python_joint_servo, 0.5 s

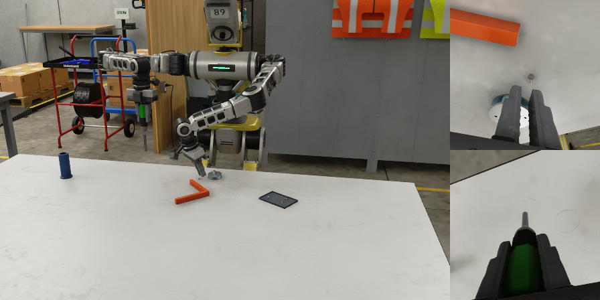R joints 102 62 -95 116 -82 92 -120, 391 -252 227, 1 0 -100, 11 99 0, 27. L joints 76 -5 -103 57 -90 92 17, 420 -14 29, -23 26 -94, -74 -68 -1, 10. Torso joints 396. Base. Camera 2005 431 697, -92 -20 -33, -21 98 -1
right.servo_j([1.785, 1.074, -1.665, 2.024, -1.439, 1.607, -2.087])
right.gripper.move(0.027)
left.servo_j([1.318, -0.094, -1.789, 1.001, -1.579, 1.610, 0.299])
left.gripper.move(0.010)
torso.move(0.396)
base.move(0.000, 0.000, 0.000)

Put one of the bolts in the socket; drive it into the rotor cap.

right.servo_j([1.786, 1.076, -1.664, 2.026, -1.438, 1.606, -2.088])
right.gripper.move(0.000)
left.servo_j([1.277, -0.090, -1.773, 0.951, -1.558, 1.580, 0.452])
left.gripper.move(0.013)
